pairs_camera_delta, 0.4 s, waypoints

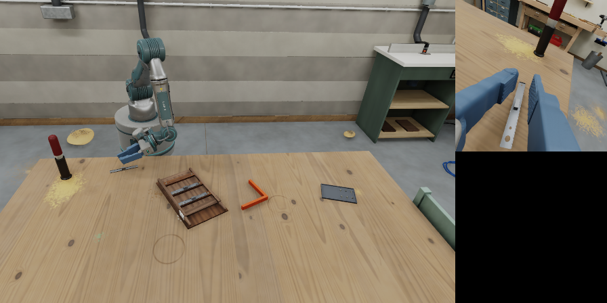R -500 26 1396, -87 47 -13, -41 -56 72, 22. Base. Camera 1654, 3 -82 -56

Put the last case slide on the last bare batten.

position x=-6 y=+38 z=+17 rotation rx=+2.7 ry=-1.0 rz=+2.6 grip=+1
